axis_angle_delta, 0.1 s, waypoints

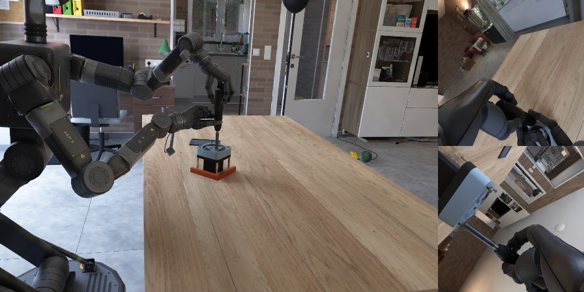R 611 -28 222, 97 -24 7, 24 97 2, 20, tips 15 29 124, 23 63 125, 6 64 125, -10 43 56, -22 42 51. L 607 -35 299, 8 3 -100, -87 49 -6, 25, tips 15 -25 124, 24 -63 125, 7 -67 124, -10 -43 56, -22 -42 51. Base. Camera 339 -1270 536, 21 93 -31, 98 -20 5

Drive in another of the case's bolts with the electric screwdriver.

right position: -0.1 0.0 -0.5; rotation: 0.12 0.97 0.22 1.3; gripper: 0.5; thumb: 0.5 3.1 -1.3; index: -0.3 -2.0 -0.8; middle: -0.1 -1.6 -0.7; ring: 0.0 -0.1 0.1; little: 0.0 0.0 0.0
left position: 0.2 0.1 -0.3; rotation: 1.00 -0.07 -0.07 0.9; gripper: 1.0; thumb: 0.1 -3.3 -1.2; index: -0.2 1.3 -0.4; middle: -0.1 1.8 -0.8; ring: 0.0 0.0 0.0; little: 0.0 0.0 0.0
base: 0.0 -0.1 0.0
